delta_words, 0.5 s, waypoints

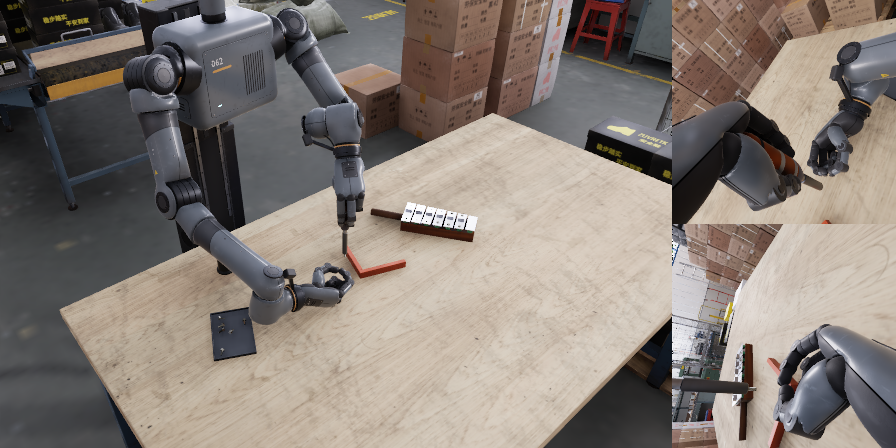R 3 913 1056, 37 -7 93, 83 47 -29, 0, tips 17 40 107, 25 53 108, 6 44 71, -13 40 63. L 13 764 1072, -1 100 3, -14 -4 99, 21, tips 17 -27 123, 25 -63 125, 6 -65 124, -14 -43 56. Base. Camera 991, 0 59 81, 100 1 0

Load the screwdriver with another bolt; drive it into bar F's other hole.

R left 45 up 6 near 35 tipnear 16 ccw 24 tipleft 2 open 3t500493500i500507500m500500504r500500504 L right 71 away 69 tipaway 0 close 14t503467487i500515495m499517492r500500500 B500500500
